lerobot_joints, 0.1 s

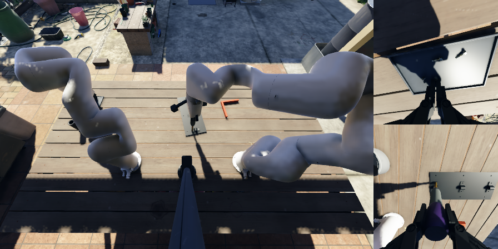R joints 41 -22 14 140 6 60 -51, 258 -32 213, 0 1 -100, 98 22 0, 34. L joints -16 37 -26 106 36 40 102, 520 682 30, 15 -4 -99, 24 97 0, 2. Camera -97 0 788, 46 0 -89, 0 -100 0
{"right_j1.pos": 41.1, "right_j2.pos": -21.8, "right_j3.pos": 14.0, "right_j4.pos": 140.5, "right_j5.pos": 6.3, "right_j6.pos": 60.3, "right_j7.pos": -51.4, "right_grip.pos": 39, "left_j1.pos": -15.8, "left_j2.pos": 36.5, "left_j3.pos": -25.8, "left_j4.pos": 106.1, "left_j5.pos": 35.6, "left_j6.pos": 39.7, "left_j7.pos": 102.0, "left_grip.pos": 2}

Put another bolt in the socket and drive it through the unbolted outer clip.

{"right_j1.pos": 41.1, "right_j2.pos": -21.6, "right_j3.pos": 14.0, "right_j4.pos": 141.5, "right_j5.pos": 6.3, "right_j6.pos": 59.3, "right_j7.pos": -51.4, "right_grip.pos": 0, "left_j1.pos": -15.8, "left_j2.pos": 36.6, "left_j3.pos": -25.7, "left_j4.pos": 106.1, "left_j5.pos": 35.7, "left_j6.pos": 39.7, "left_j7.pos": 102.0, "left_grip.pos": 0}
